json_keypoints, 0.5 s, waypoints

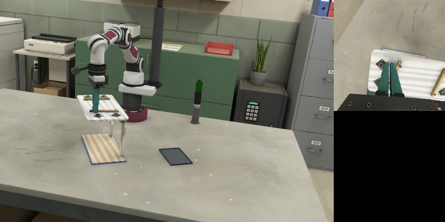R 535 2 211, 0 -1 -100, -80 -60 1, 3. Camera 1778 473 669, -94 -15 -32, -19 98 9
{"arm": {"points": [535.2, 3.1, 330.8, 544.2, 8.8, 210.7, 525.9, -4.9, 210.9]}}

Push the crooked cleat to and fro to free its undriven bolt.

{"arm": {"points": [539.7, 6.8, 346.6, 550.5, 13.0, 226.5, 528.5, -1.8, 226.7]}}
